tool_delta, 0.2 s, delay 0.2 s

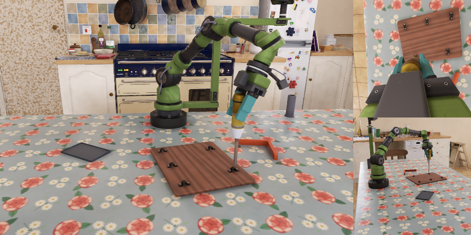R 172 241 780, -41 90 -16, -31 3 95, 41. Camera 433, 0 31 95, 100 -1 0

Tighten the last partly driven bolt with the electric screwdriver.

R494500500500500500460
